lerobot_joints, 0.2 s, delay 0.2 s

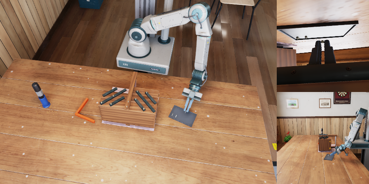R joints -88 55 -25 115 -78 34 -20, 403 369 801, 78 -17 -60, 21 98 0, 6. Torso joints 507. Base. Camera 1179 246 1937, -59 -13 -80, -22 98 0
{"j1.pos": -87.8, "j2.pos": 54.6, "j3.pos": -24.5, "j4.pos": 115.1, "j5.pos": -77.5, "j6.pos": 34.0, "j7.pos": -20.2, "grip.pos": 5, "t1.pos": 506.9, "forward.pos": 0.0, "left.pos": 0.0, "turn_left.pos": 0.0}

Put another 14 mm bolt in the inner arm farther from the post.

{"j1.pos": -63.8, "j2.pos": 34.9, "j3.pos": -10.2, "j4.pos": 116.5, "j5.pos": -51.2, "j6.pos": 33.2, "j7.pos": -55.3, "grip.pos": 0, "t1.pos": 506.9, "forward.pos": 0.0, "left.pos": 0.0, "turn_left.pos": 0.0}
